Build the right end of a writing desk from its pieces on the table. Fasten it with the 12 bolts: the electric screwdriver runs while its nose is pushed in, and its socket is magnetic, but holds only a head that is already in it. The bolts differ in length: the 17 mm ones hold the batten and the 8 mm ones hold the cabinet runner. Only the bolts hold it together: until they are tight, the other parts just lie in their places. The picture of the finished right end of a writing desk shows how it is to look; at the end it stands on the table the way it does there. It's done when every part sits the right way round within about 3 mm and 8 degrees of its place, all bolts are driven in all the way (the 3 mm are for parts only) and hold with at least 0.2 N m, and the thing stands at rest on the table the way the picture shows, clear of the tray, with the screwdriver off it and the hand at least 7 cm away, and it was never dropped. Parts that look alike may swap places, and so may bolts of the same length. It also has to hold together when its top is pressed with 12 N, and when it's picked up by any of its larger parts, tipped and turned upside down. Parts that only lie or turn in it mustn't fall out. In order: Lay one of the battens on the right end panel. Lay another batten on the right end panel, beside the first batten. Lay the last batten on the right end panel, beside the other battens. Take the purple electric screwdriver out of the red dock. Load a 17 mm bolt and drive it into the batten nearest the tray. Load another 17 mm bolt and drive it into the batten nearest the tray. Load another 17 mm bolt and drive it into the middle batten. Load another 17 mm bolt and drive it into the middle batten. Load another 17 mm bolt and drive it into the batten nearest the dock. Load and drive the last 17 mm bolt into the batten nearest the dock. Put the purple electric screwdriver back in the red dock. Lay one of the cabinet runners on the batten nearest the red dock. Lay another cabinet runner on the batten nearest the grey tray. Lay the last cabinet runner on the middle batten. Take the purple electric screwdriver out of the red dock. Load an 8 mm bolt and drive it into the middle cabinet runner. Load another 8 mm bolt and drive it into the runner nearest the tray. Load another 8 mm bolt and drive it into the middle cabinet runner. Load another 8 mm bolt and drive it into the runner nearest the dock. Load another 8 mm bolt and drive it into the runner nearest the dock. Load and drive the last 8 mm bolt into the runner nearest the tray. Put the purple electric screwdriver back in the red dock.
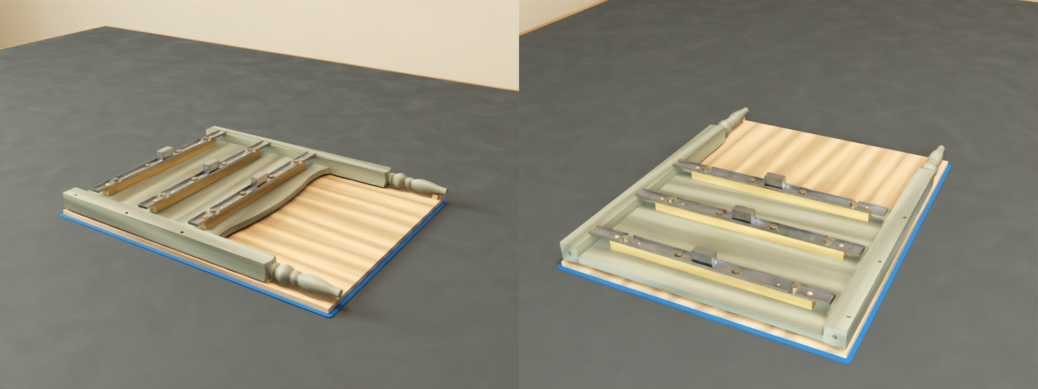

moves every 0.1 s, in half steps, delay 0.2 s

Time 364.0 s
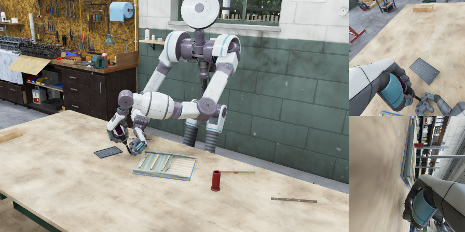C519 R440705669442555439568491427000t524549633i528564635m508554583e447670832 L429674660532590529587460529023t520470652i532427654m508426654e545634670

L495480496490468489500
R500500500 L494480493489466491500
L493478490491470491500
L492476490493476490500
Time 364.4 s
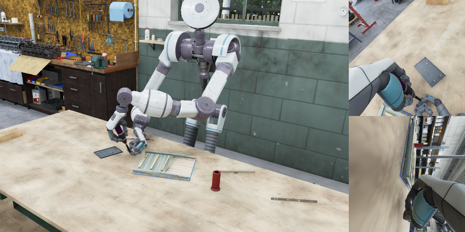C519 R440705669442555439568491427000t523549633i528565635m508554583e447670832 L428672660532590530578457545023t520470652i532427654m508426654e543632670

Rt501502499 L488476488494484493500
L487480490
L492486490498498499500
R500500500
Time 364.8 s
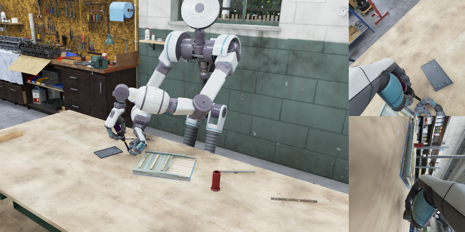C519 R440705669442555440568491427000t523549632i528564635m508554583e447670832 L426668658532590531565455561023t520470653i532427654m508426654e538629671

hold
hold
hold
hold
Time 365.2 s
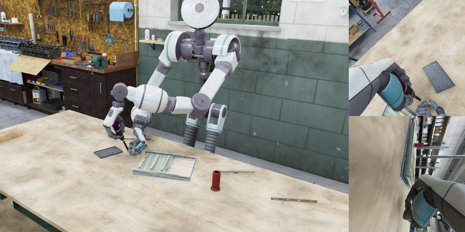C519 R440705669442555440568491427000t523549632i528564635m508554583e446670832 L425667657532590531565456562023t520470653i532427654m508426654e537628671

hold
hold
hold
hold
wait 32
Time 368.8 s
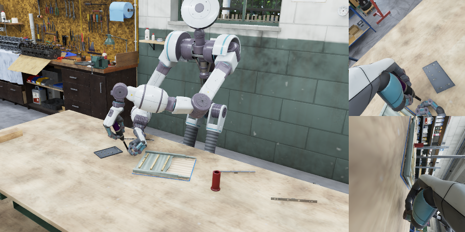C519 R440705669442555440568491427000t523549632i528564635m508554583e446670832 L425667657532590531565456562023t520470653i532427654m508426654e537628671

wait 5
L500496500
R505496504t501501500i500500499m500500501 L502488501e504490491
R510488511503498499500t501498500i499504500m500501504 L506478501e508482482
R508482517507494499500t501495501i499508501m500500506 L519466497499500502500e522476470
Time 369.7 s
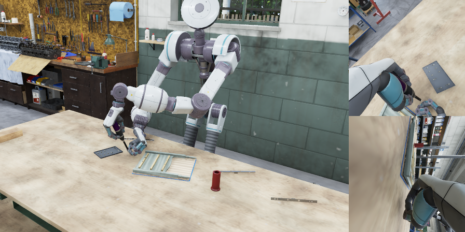C519 R440705669442555440568491427000t523549632i528564635m508554583e446670832 L425667657532590531565456562023t520470653i532427654m508426654e537628671

R503480517512488497500i499508501m500500504 L532458497496500505500e542474460
R490484513522478495500m500500503e397432486 L553456495492500507500e570474448
R476486509530470492500t500498500m500500503e382416469 L573466494491500511500
R463490503535468490500e392414453 L587480491489500515500
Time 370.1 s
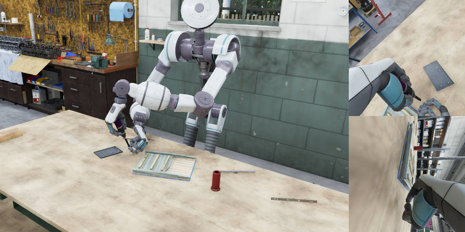C519 R441702672447559440572494431000t524545633i527572636m509554588e434662833 L430660656530591528566459563023t520470653i532427654m508426654e546622662

R460494497538466489500m500500503e410422442 L592490491486500516500
R459494494540464489500m500500502 L595496493486500516500
R457494494541462488500 L599500494486500516500t504463487
R452494494541460488500 L601504495484500517500
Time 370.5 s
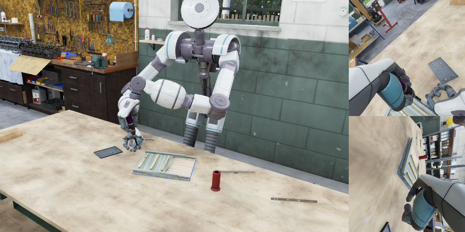C519 R435701673464576446586505449000t524544633i527573636m509554592e415646822 L448656655519596518570473566023t520470653i532427654m508426654e571627657

R453494492543460489500 L599508494484500517500e628526508
R454494490543462489500 L588514494487500514500
R457496489543462489500 L571520495491500511500i498516493
R455498488543462489500 L547522497495500506500
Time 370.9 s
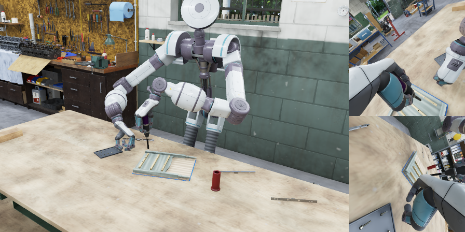C519 R427701672481590460596509474000t524544633i527573636m509554592e409638808 L466658653508599508572489568023t520470653i532427654m508426654e592631657

R457502489542464490500 L527520499
R461508489536470492500 L512512499500500500500
R468516492531476494500
R477518496521482496500
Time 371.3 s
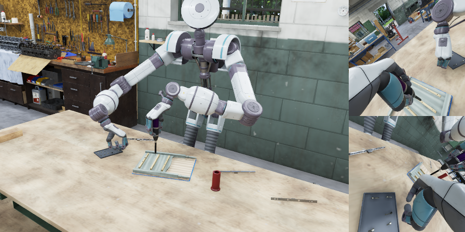C519 R418701671497599487600504507000t524544633i527573636m509554593e411629777 L477663653502600503573496569023t520470653i533427654m508426654e608634660

R486516498511490500500
R494514499505496502500
hold
hold
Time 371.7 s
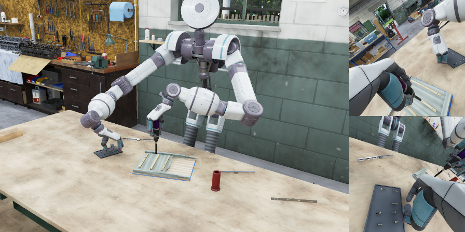C519 R414705671501600499598499518000t524544633i527573636m509554593e415627765 L477663652502600503573496569023t520470653i533427654m508426654e608634660

hold
hold
hold
hold
hold
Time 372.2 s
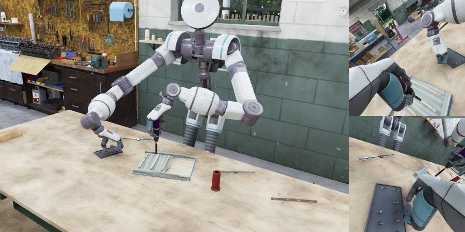C519 R414706671500600500598500518000t524544633i527573636m509554593e415627765 L477663653502600503573496569023t520470653i533427654m508426654e608634660

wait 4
L500498500
L501502498
L503506499
L503508499
L501508498
L500506500
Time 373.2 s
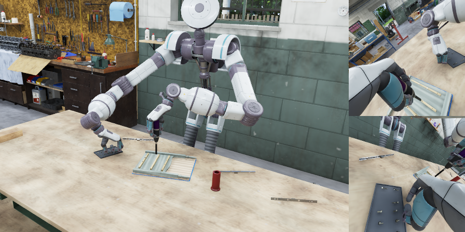C519 R414706671500600500598500518000t524544633i527573636m509554593e415627765 L478664652503600503573496569023t520470653i533427654m508426654e608634661

hold
hold
L500498500
hold
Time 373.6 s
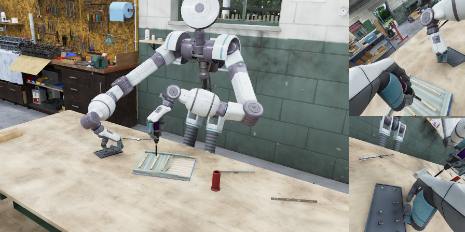C519 R414706671500600500598500518000t524544633i527573636m509554593e415627765 L478666652502600503573496569023t520470653i533427654m508426654e609635661

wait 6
L500498500
L500500500
L500504500
L500506500
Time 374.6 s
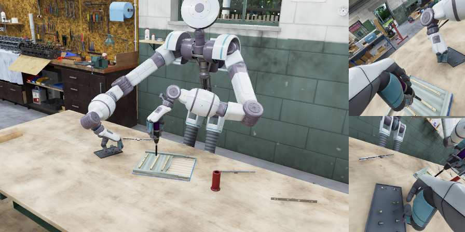C519 R414706671500600500598500518000t524544633i527573636m509554593e415627765 L478666652502600503573496569023t520470653i533427654m508426654e609635661

L500508500
L500508500
L500498500m500518491
hold
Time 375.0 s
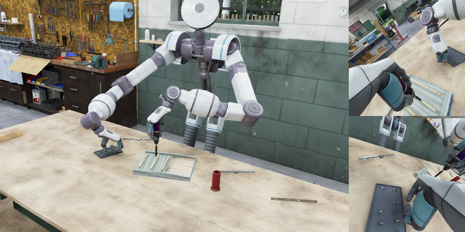C519 R414706671500600500598500518000t524544633i527573636m509554593e416627765 L477667652502600503573497569023t520470653i533427654m508426654e609635661

L500498500
hold
hold
hold
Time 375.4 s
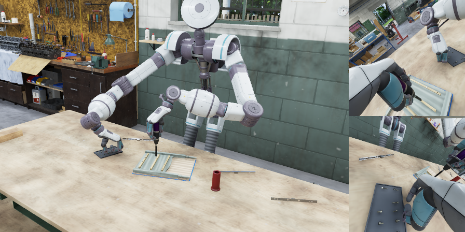C519 R414706671500600500598500518000t524544633i527573636m509554593e415627765 L477667652503600503573496569023t520470653i533427654m509425654e609635661

hold
hold
hold
L502500501
